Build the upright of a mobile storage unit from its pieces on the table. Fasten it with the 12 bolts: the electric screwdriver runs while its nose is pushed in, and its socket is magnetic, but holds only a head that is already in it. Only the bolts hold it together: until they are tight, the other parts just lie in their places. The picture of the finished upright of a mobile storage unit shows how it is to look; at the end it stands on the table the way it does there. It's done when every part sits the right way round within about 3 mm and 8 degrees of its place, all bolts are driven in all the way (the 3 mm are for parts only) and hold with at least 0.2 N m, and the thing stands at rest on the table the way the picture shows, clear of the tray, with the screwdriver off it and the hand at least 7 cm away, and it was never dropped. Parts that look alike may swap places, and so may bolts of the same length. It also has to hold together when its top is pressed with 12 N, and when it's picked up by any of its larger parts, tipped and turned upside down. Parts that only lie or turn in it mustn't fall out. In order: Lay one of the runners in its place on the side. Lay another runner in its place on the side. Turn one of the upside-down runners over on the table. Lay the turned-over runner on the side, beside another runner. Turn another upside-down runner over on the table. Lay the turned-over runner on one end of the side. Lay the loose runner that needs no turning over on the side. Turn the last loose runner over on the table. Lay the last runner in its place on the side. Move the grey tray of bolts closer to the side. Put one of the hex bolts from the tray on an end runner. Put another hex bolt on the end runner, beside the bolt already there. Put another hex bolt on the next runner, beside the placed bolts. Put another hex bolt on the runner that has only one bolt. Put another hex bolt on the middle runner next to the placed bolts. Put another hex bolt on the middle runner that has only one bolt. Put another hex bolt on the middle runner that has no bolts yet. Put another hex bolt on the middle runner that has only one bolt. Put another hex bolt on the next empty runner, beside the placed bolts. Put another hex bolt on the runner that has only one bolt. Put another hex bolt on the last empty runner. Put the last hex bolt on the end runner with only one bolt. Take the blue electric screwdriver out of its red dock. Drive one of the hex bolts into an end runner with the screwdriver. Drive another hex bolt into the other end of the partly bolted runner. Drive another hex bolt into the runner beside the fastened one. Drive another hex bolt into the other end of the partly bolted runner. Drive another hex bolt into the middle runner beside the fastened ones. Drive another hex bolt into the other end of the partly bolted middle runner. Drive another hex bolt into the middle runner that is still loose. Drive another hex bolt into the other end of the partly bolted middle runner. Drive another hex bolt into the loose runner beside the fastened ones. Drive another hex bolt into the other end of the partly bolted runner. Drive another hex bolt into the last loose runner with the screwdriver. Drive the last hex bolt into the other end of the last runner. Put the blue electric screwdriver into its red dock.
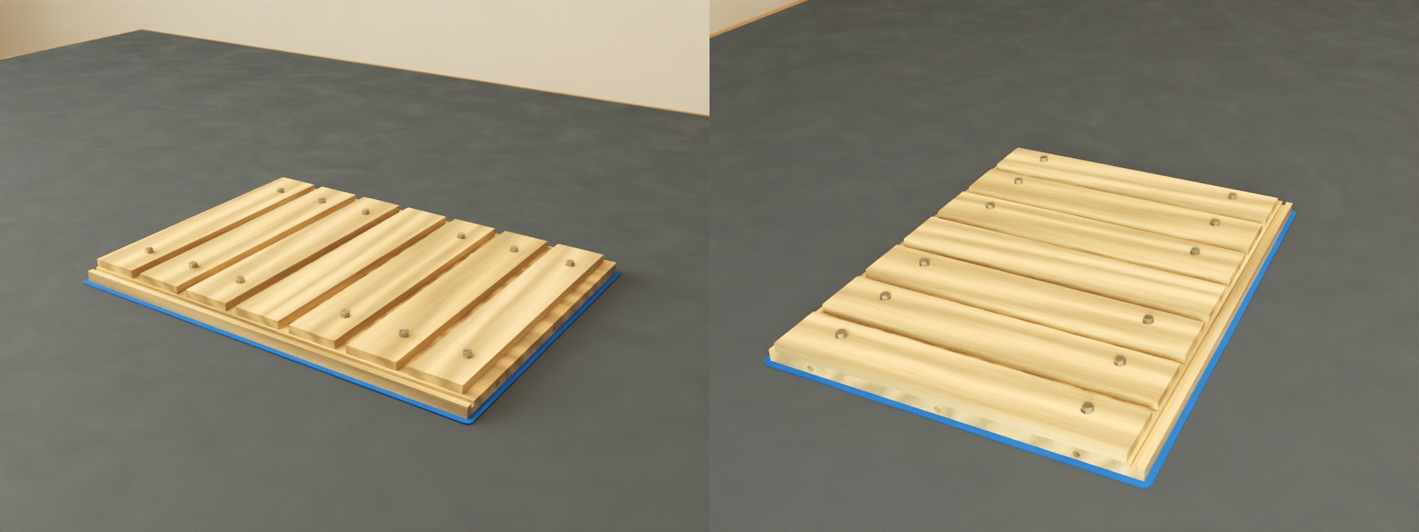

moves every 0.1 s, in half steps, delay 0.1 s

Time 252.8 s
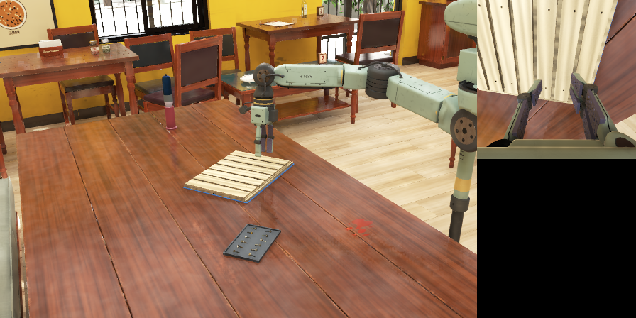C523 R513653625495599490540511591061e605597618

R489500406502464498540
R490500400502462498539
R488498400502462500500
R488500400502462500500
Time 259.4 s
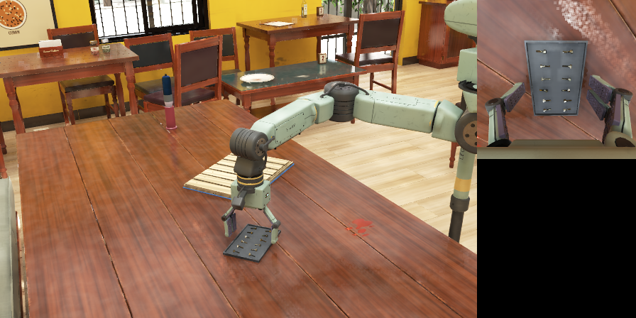C523 R502666516499600500410499543106e567601580

R500512500
R500508500
R500504500
hold
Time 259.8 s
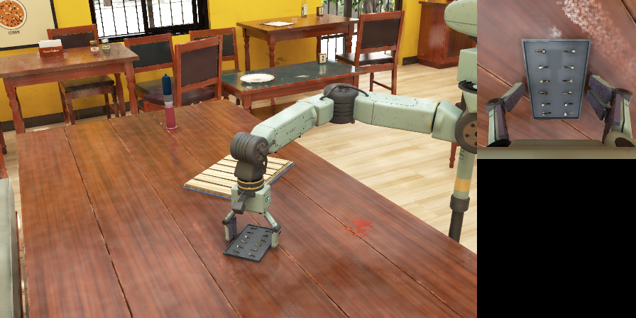C523 R502668516499600500410499543106e567601580

hold
hold
hold
R500500500500500500479
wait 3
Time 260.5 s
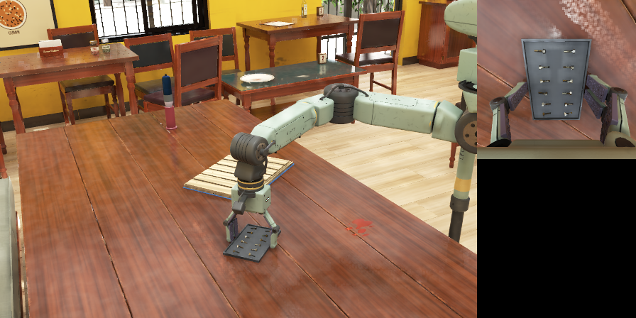C523 R502668516499600500410500543096e567601580

hold
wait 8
R500498502
R500496502
R500490502
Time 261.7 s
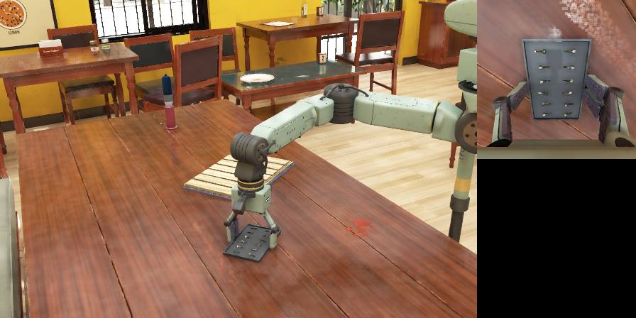C523 R502668516499600500410499543096e567601580

R498482500
R498474502
R499466504
R499466513
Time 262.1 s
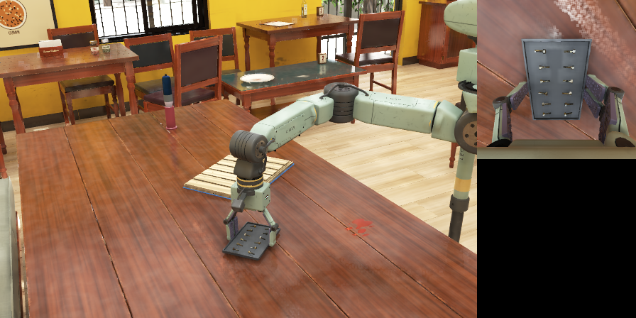C523 R502665517499600500410500543096e567600580

R496470519
R496474530
R498478535500502500500
R498486535
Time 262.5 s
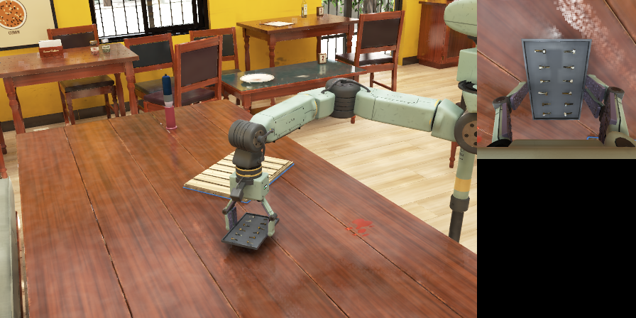C523 R501660522499600500410499543096e569597584

R496492536
R493500534502502500500
R494506536
R497510531
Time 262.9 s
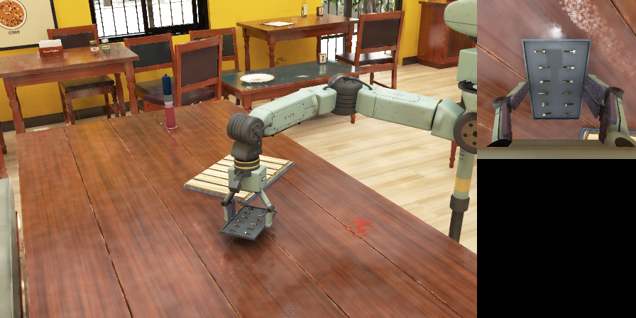C523 R500661530500600500410499544096e571598587

R498512525
R498512517
R498510511500502500500
R501508504
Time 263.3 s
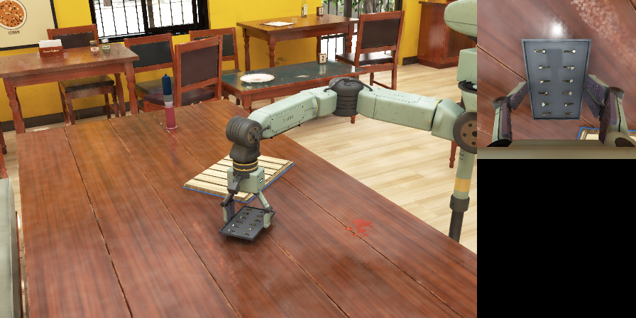C523 R499665535500600500410500545096e572600589

R500508500
R500504498
R502500500
R502496500
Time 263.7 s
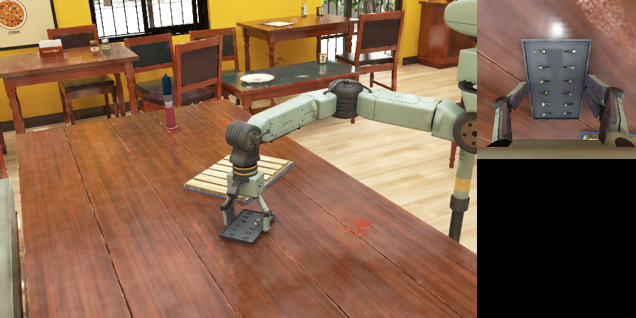C523 R499667535500600500411500545096e572601589

hold
hold
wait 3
R500496500
hold
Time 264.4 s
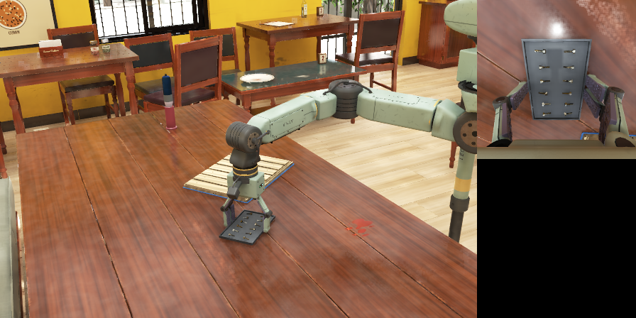C523 R499668535500600500411500545096e572601589

R502496500
R502496500
R500496500
R500494500
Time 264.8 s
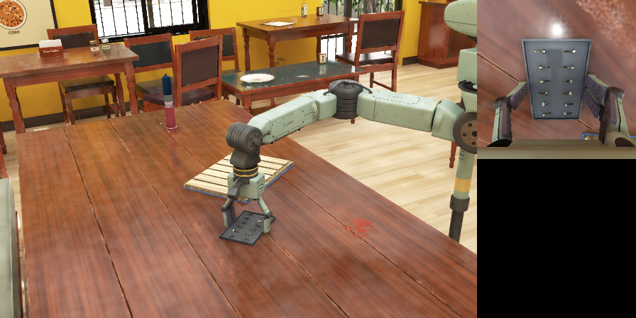C523 R499668535499600500411499545096e572601589

hold
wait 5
R500498500500500500514
R500498502500500500510
hold
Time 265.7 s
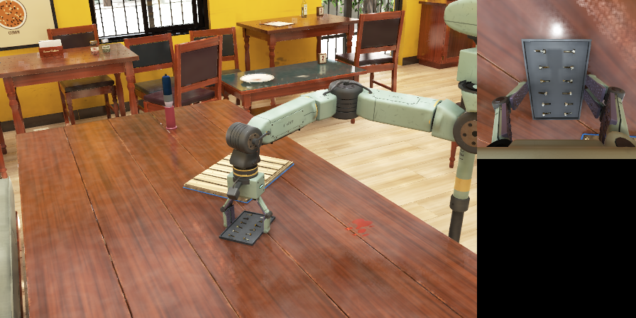C523 R499667535499600500411499545103e572601589

hold
hold
hold
hold
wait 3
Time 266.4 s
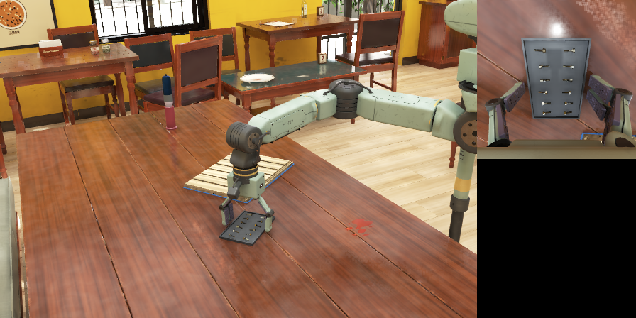C523 R499668535499600500411499545106e572601589

R500498500
R500494500
R499486496
R498478492
R497472486
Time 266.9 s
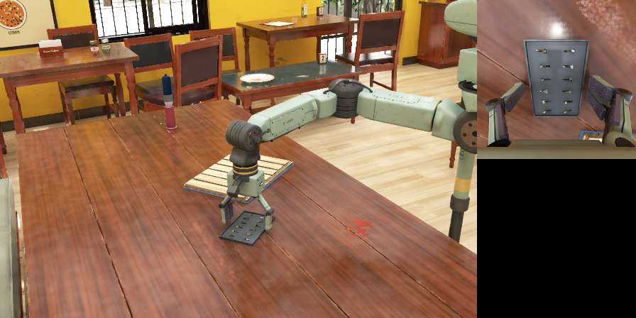C523 R499665534499600500411499545106e572600588

R492466483
R489466480
R491470479
R492478481
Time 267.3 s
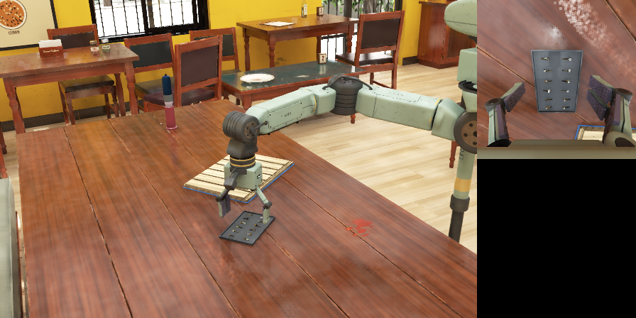C523 R497659530499600500411499545106e570597586

R493484487
R494490493
hold
hold
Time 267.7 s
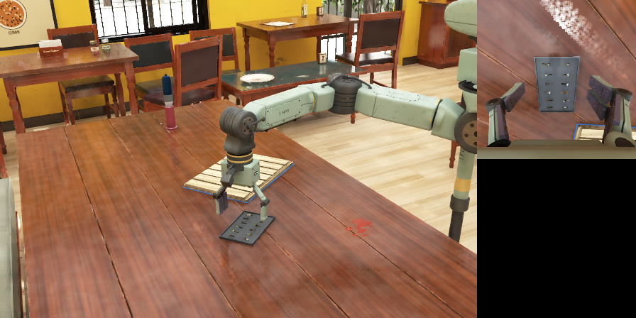C523 R496656528499600500411499545106e569596582

hold
hold
hold
hold
hold
R500500498
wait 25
R500500502500502500500
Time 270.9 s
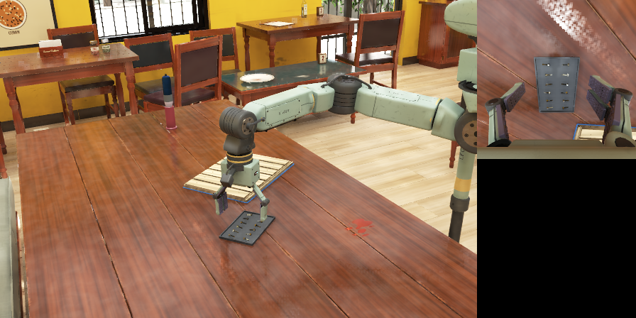C523 R496656528499600500411499545106e569596582

R501502504500510500500
R503502505502520500460
R504500509502532498460
R505500513502542498460
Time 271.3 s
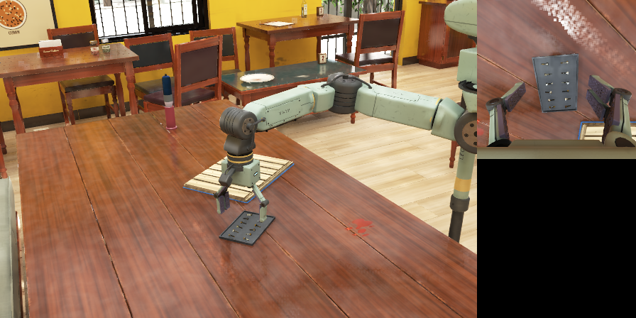C523 R497656529500600501418500558097e569595583

R506502517502550498460
R508502519502556498460
R510502518503556497460
R508502519503556497460
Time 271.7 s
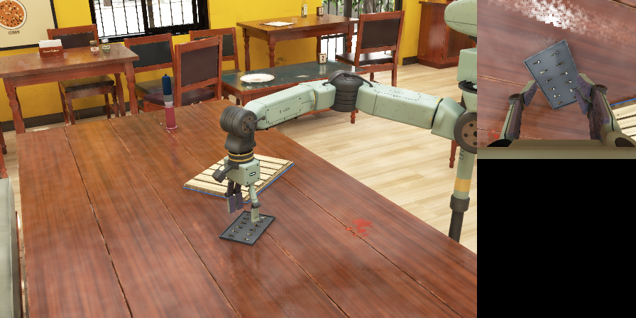C523 R498656533503600502448500585060e570594585

R508502517501556496460
R508502519501558496460
R508502519501556496500
R508502517499556496500
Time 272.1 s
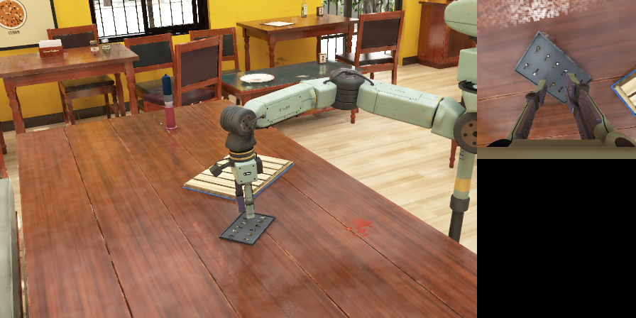C523 R500657537506600501488500599024e572593587

R508502517499558496500
R508502517501554496500
R508504517499552496500
R507508513500544498500
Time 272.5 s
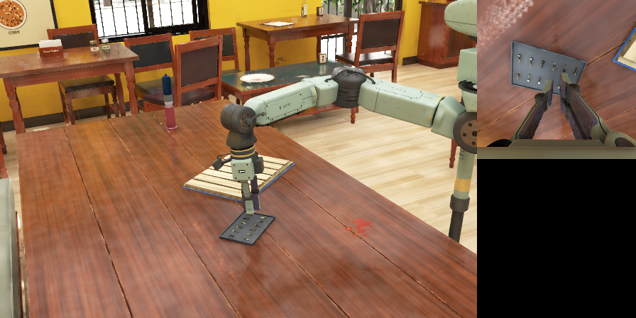C523 R502657541509600497530500596011e574593590

R507512511500534498500
R503512505500522498500
R500512502500512498500
R500508500
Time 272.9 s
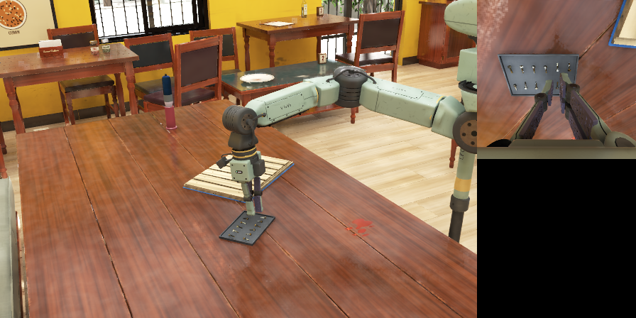C523 R503660542509599495547500588011e575594591

hold
hold
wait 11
R498502502
R491508506500504500500
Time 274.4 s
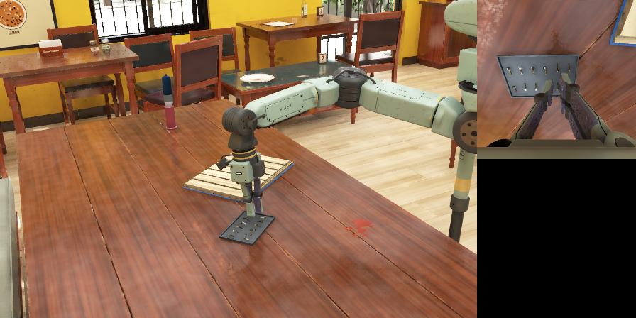C523 R503660542509599495547500588011e575594591

R488512509
R488516509500504500500
R492518508500504502500
R495516505
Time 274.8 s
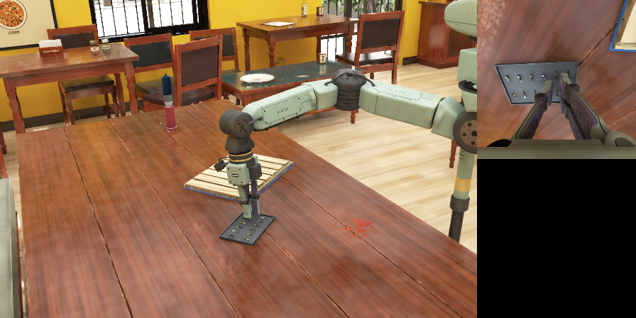C523 R500664544509599495550500587011e574596591

R498512500
R498508498500500500500
R500506500
R500504500
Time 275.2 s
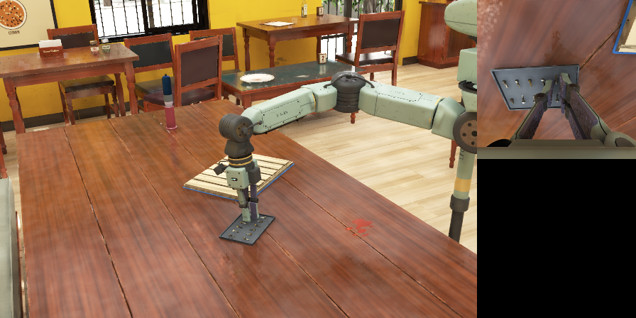C523 R500665544508600495550500586011e574597591

hold
hold
hold
R500504500500500500489
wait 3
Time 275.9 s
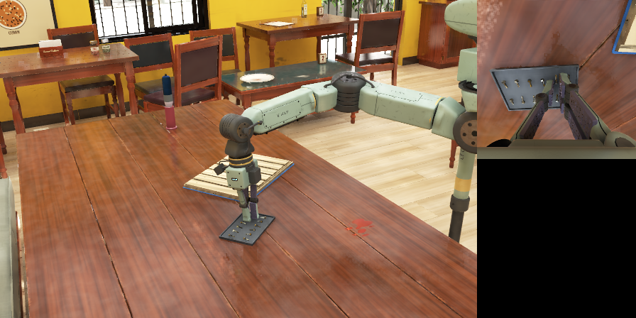C523 R500665544508600495550500586007e574597591

hold
hold
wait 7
R500498500
R500492500
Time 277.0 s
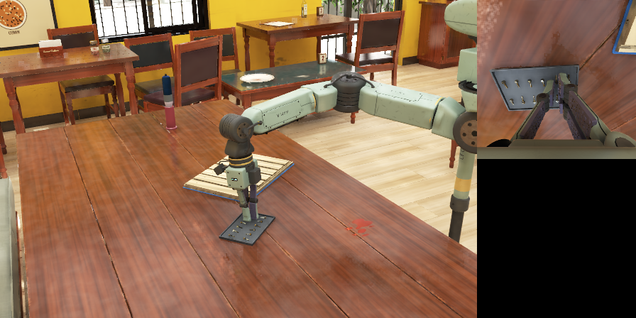C523 R500665544508600495550500586006e574597591

R501482504
R504470509
R512468528
R522476552500500502500
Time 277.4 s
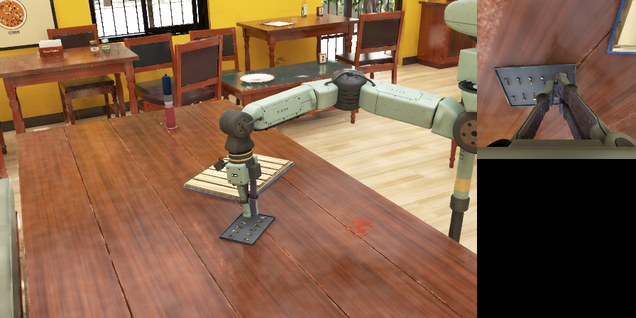C523 R501661546508600495550500586006e576594593

R531488575501500504500
R536494588501500504500
R538498594501502504500
R540502595
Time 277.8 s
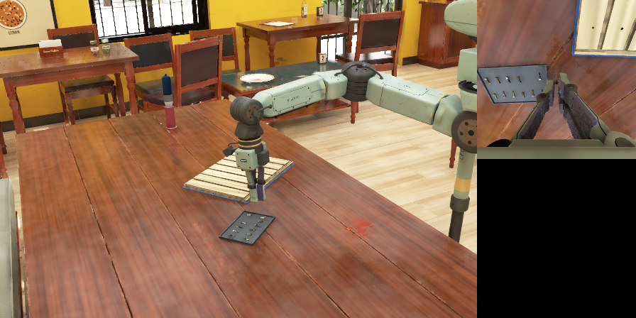C523 R508658563505600496550501586006e588591605

R542502593500500502500e565504551
R542500593501500504500
R542500593503500503500
R541498591503500503500
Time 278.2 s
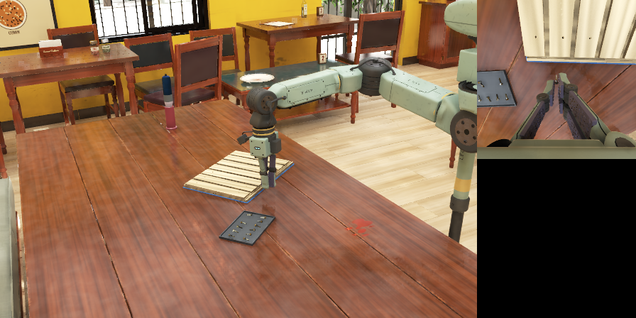C523 R517658584502600496551502586006e603591616

R539498592501502504500
R538496594501502504500
R539496598501500504500
R538496596503500503500
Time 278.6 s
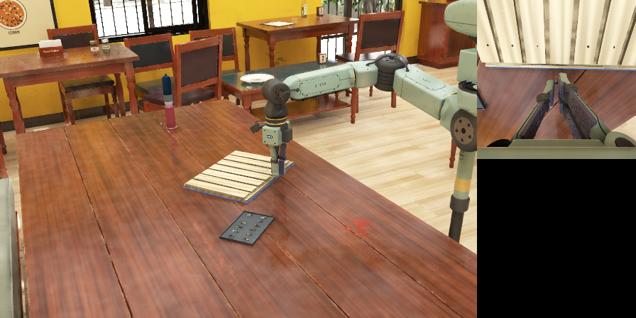C523 R525658604499600497551503586006e617591622

R540498594503502503500
R539498592501502506500
R537502584
R530508569503500503500
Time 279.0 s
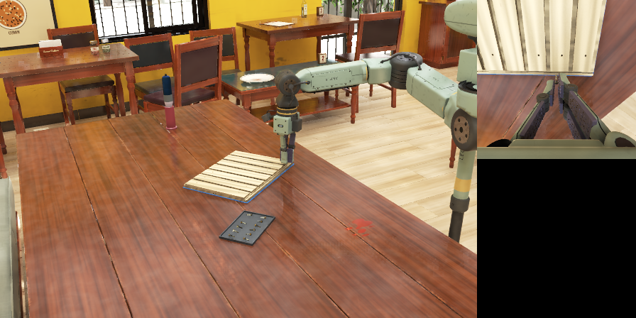C523 R534657624495600498552504585006e628592626

R521512548
R512512526
R505508511
hold
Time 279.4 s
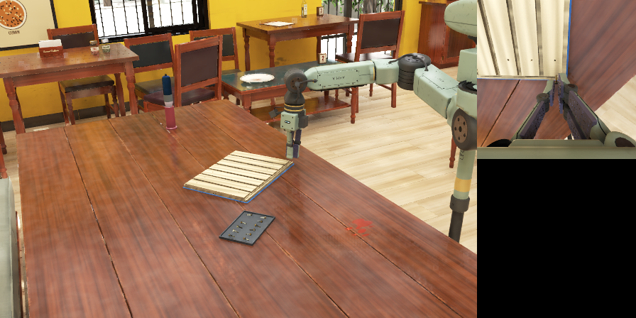C523 R538659633494600499552504585006e632594627

hold
hold
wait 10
R500506500
R502514500
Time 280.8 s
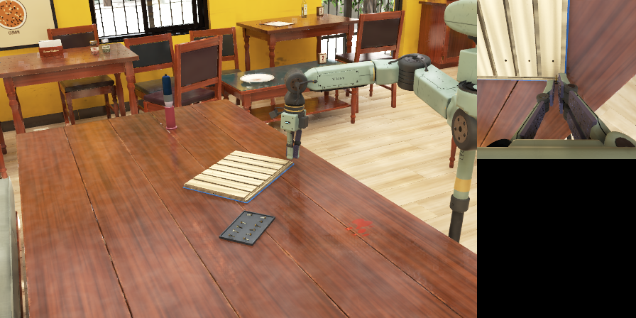C523 R538660633494600500552504585006e632594627

R500516500
R498512500
R498508500
R498506502
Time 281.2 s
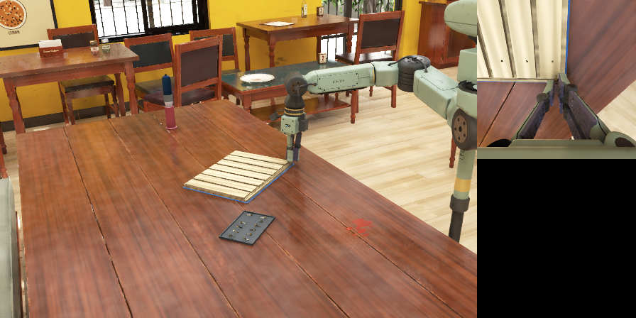C523 R538662633494600499552504585006e631595627

R498504502
R498504500
R498504500
R496504501498500500500
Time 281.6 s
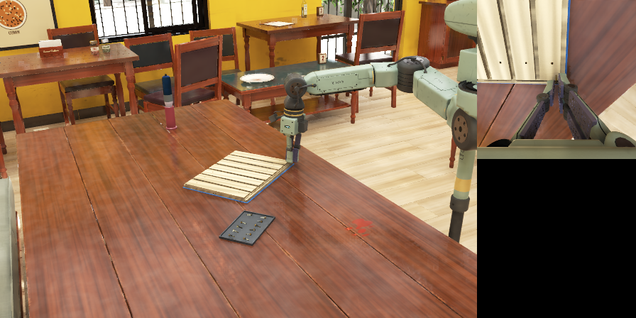C523 R537663634494600500552504585006e631595627

hold
R496504501
hold
hold
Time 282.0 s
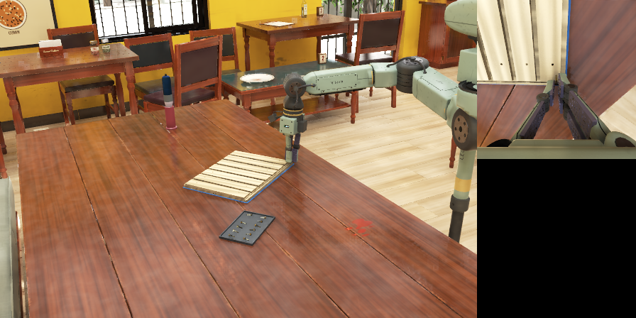C523 R537663634494600499552504585006e631596627

hold
hold
hold
hold
R498502500
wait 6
R498500502
R500500500500500502514
R500500500500500502505
hold
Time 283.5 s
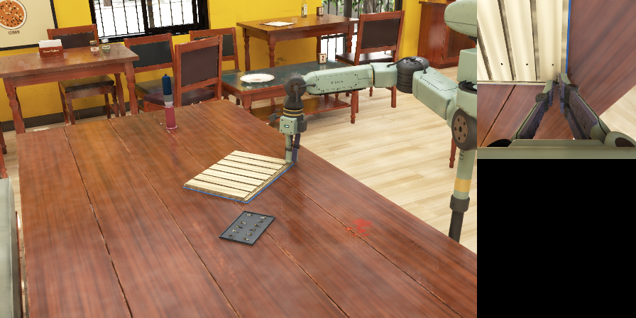C523 R537663634493600499552505585017e631596627

hold
hold
hold
hold
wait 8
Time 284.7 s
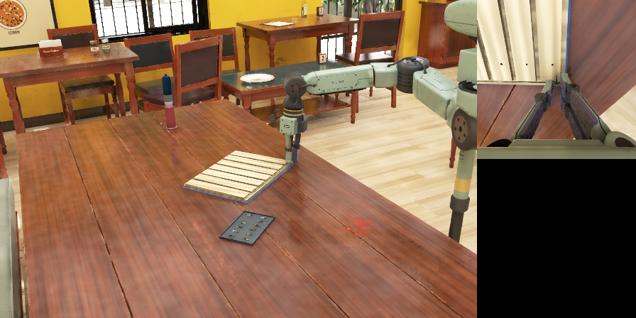C523 R537663634493600499552505585011e631596627

hold
hold
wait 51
R500498500
R500494498
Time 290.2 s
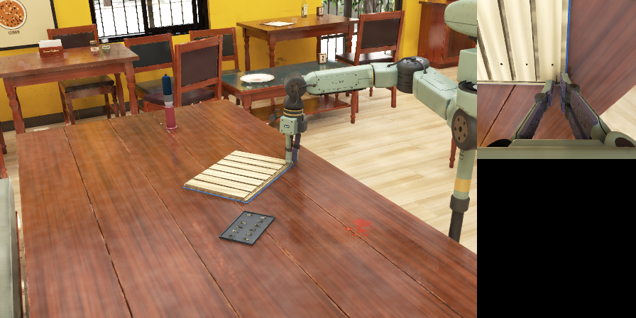C523 R537663634493600499552505585011e631596627

R499488494
R497484486
R491482469500498498500
R482484449
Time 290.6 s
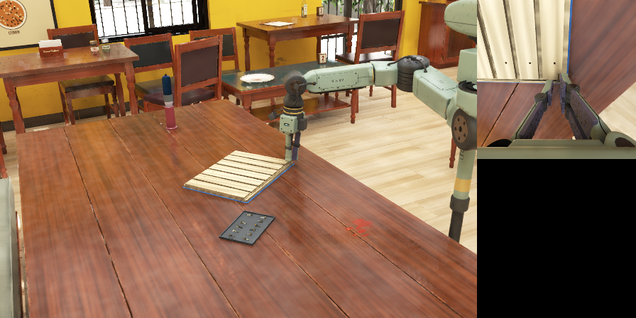C523 R536660632493600499552505585011e630594626

R477490425502498498500
R473498410501498496500
R473500408499498496500
R474498405
